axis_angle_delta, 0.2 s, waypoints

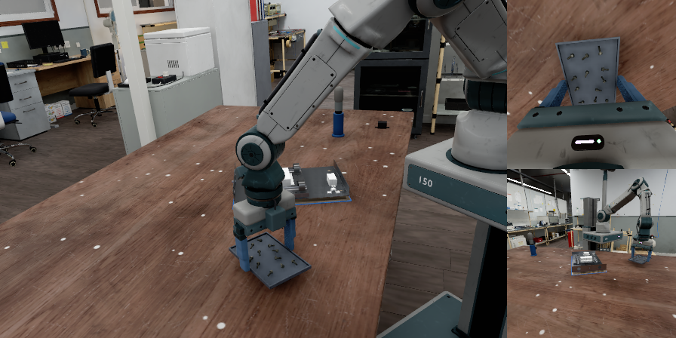R 544 -138 43, 0 0 -100, -100 -2 0, 96. Base. Camera 864 394 497, -45 -80 -40, -85 52 -7

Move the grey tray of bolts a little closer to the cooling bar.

position: -3.4 1.7 0.2; rotation: 0.25 0.38 0.89 1.1; gripper: 8.6
base: 0.0 0.0 0.0
